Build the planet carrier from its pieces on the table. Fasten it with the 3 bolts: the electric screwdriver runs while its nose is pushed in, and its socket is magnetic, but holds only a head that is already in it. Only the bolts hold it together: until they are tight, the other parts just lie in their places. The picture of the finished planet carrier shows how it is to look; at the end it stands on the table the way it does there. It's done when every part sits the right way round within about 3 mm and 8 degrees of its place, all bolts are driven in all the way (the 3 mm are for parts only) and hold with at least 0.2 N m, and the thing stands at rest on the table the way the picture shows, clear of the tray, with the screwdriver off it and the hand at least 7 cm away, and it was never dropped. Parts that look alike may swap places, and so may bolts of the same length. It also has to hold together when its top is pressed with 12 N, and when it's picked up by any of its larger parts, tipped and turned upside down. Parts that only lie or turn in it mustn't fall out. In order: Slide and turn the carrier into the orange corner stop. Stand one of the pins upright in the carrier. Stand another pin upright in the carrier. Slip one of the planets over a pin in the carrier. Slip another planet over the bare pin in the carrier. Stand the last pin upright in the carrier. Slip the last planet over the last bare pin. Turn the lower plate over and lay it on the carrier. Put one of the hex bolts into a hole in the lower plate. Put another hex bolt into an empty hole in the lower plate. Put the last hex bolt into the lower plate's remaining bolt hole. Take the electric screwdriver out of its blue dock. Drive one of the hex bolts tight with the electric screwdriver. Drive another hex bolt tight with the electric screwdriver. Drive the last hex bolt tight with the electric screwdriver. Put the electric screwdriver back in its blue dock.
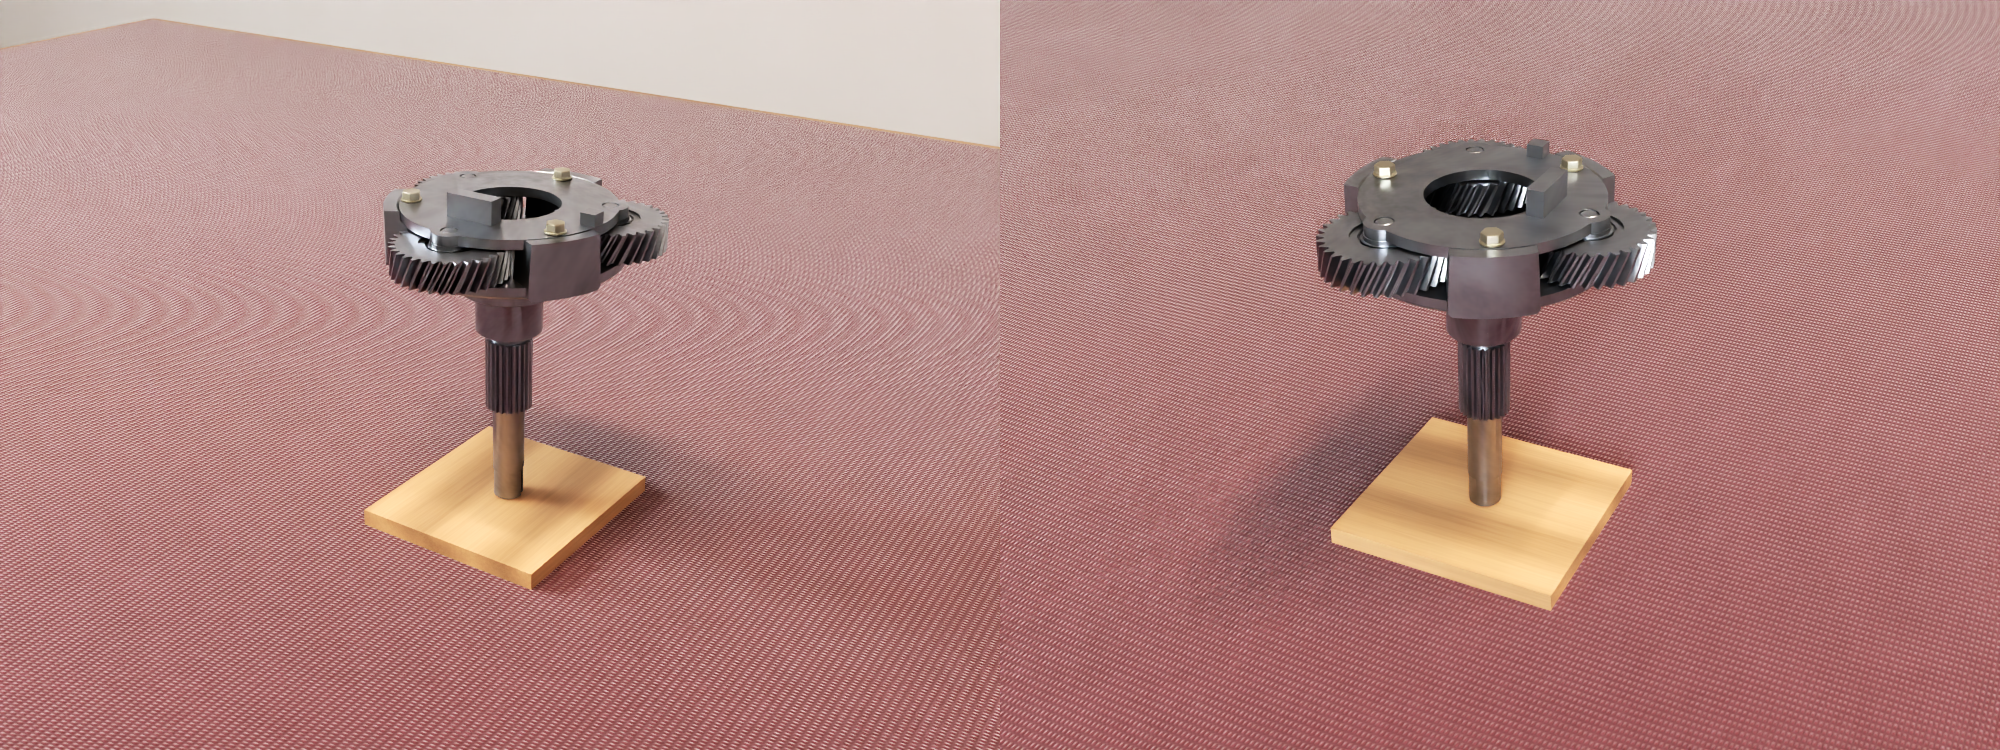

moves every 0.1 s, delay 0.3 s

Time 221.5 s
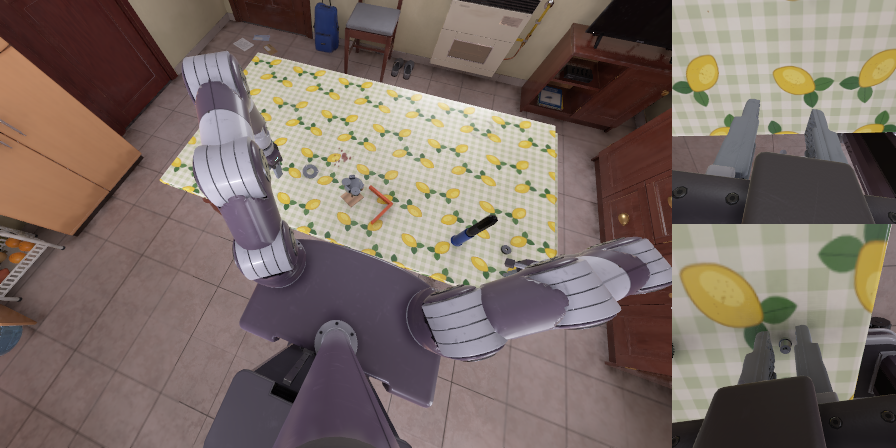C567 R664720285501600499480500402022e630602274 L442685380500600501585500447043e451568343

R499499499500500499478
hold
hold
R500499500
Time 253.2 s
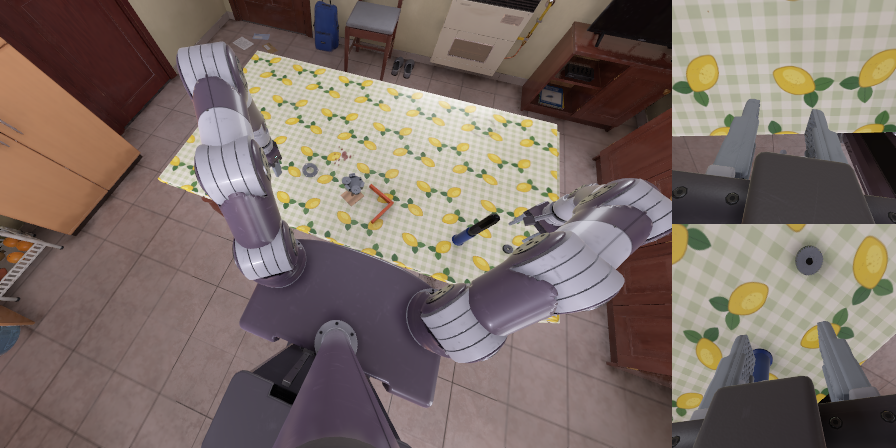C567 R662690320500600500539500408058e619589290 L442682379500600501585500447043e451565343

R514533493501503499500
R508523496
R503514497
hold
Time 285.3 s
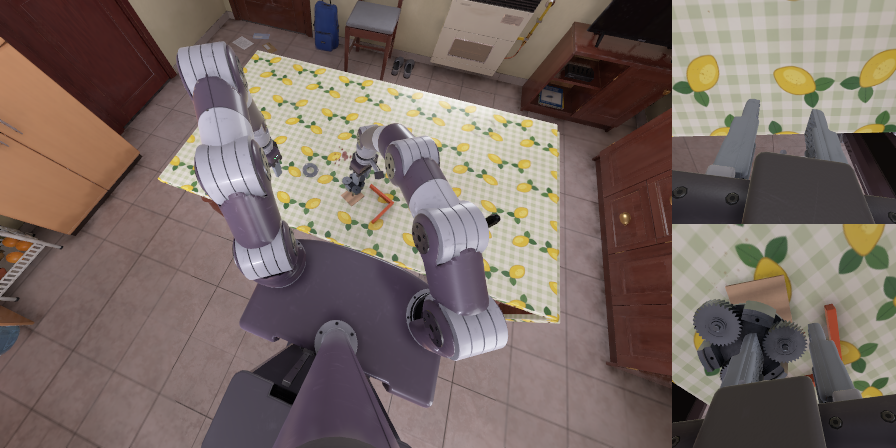C567 R526693379498600502575500566042e540592324 L442682379500600501585500447043e452565343

R535478476499509499500
R540479473499511500500
R542479473499512500500
R542479472499513499500
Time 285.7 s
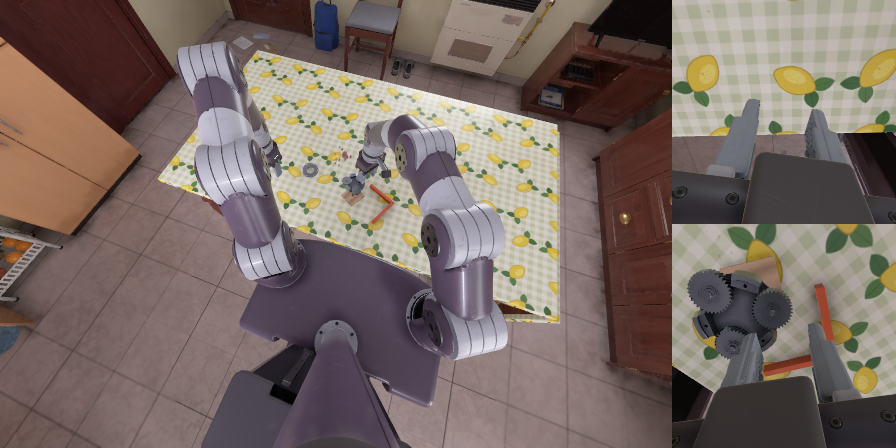C567 R534685374499600503580499561042e546580319 L442682379500600501585500447043e452565343

R542480472499513499500
R543481472499514500500
R543481473499514500500
R543480473499515499500
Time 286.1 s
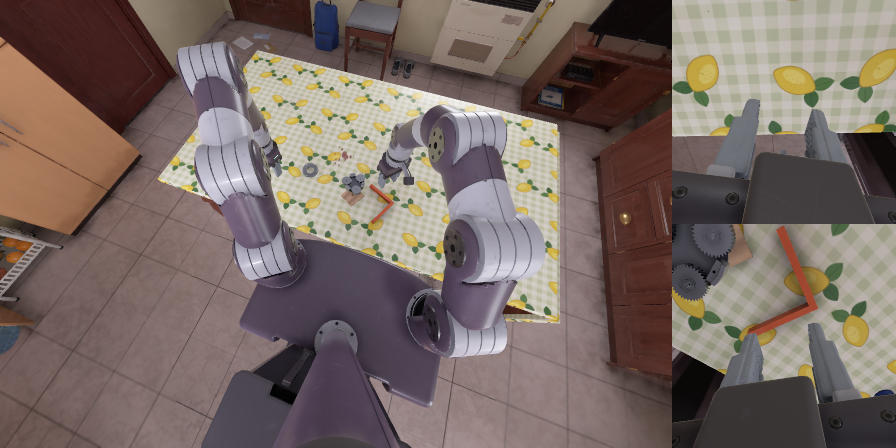C567 R552676363500600503589499545042e556567312 L442682379500600501585500447043e452565343

R542481472499515499500
R543482472499515500500
R543483472499515500500
R544484472499516499500
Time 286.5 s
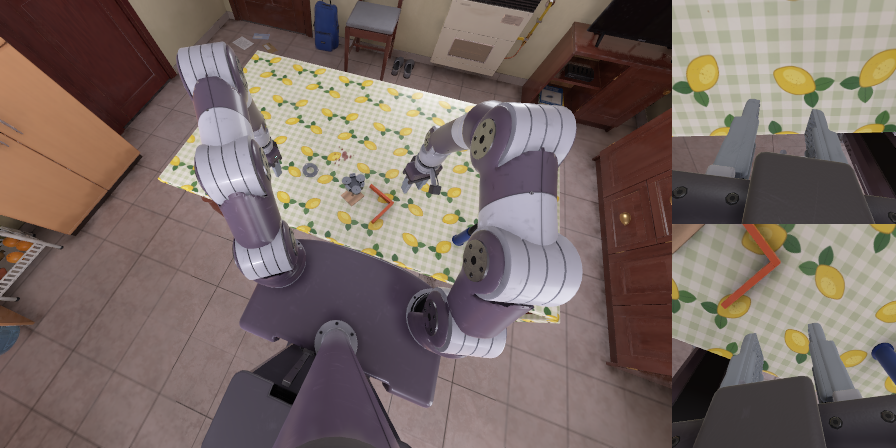C567 R570668352500600503597500525042e566557303 L442682379500600501585500447043e451565343

R544486472499516499500
R545488471499515499500
R545489470499515499500
R544489470499514499500
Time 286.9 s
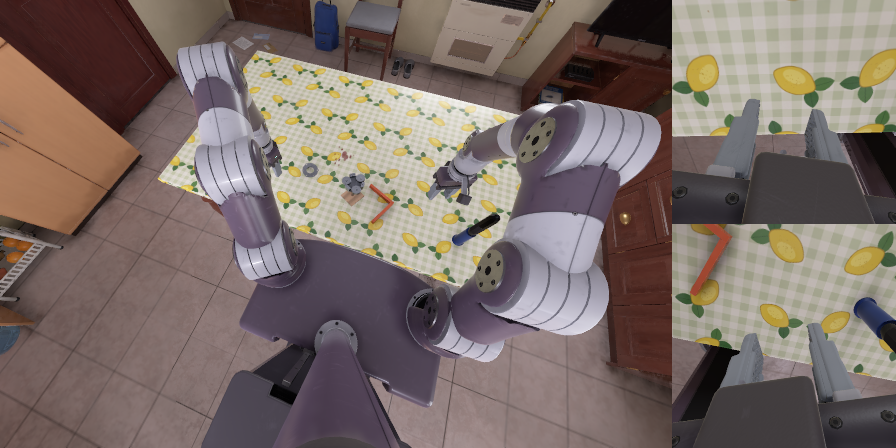C567 R589661340500600502600500502042e574551294 L442682379500600501585500447043e451565343

R544489470500514499500
R544489470500514499500
R544490471499513500500
R544490472499512500500
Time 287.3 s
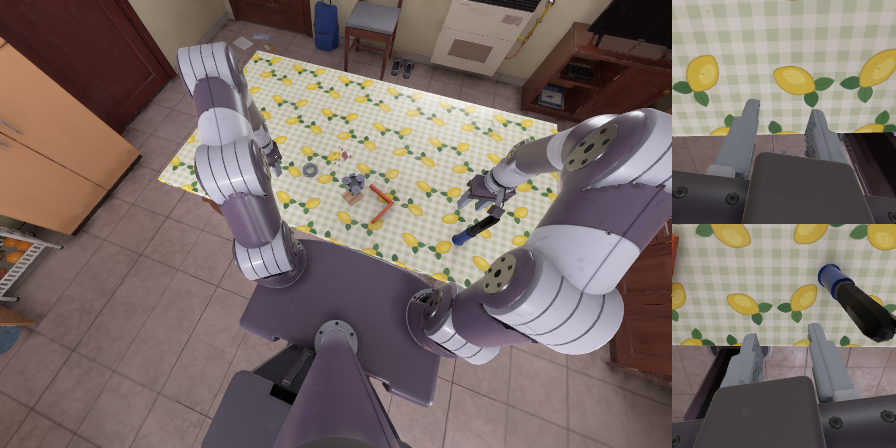C567 R608656328501600502598500481042e582548286 L442682379500600501585500447043e451565343

R542491473499511499500
R537492476499509499500
R528493481499506499500
R520495487500504499500
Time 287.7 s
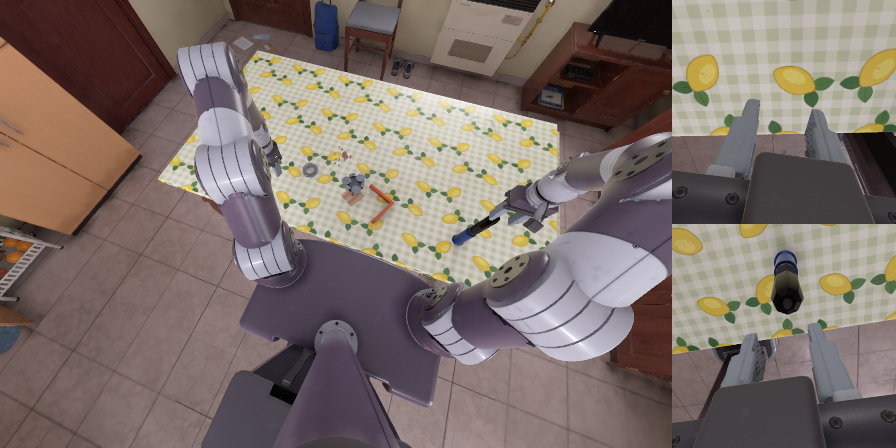C567 R627652316500600502593500462042e590548279 L442682379500600501585500447043e451565344

R512497492
hold
hold
hold
